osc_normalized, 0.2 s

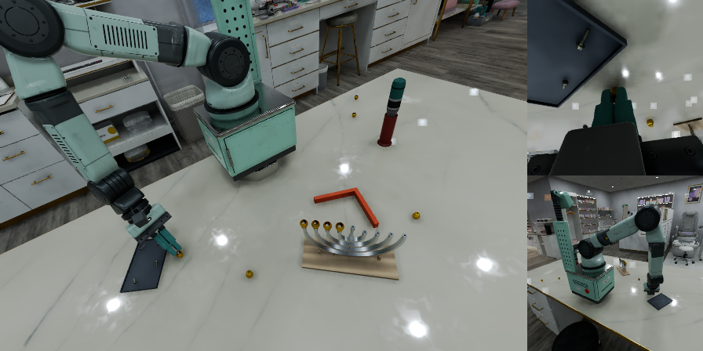R 187 -361 788, 48 20 -86, -38 93 1, 6. Camera 637 -253 1330, -67 29 -68, 51 84 -15

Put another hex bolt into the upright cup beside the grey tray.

[0.000, 0.000, 0.000, 0.000, 0.000, 0.000, 0.44]
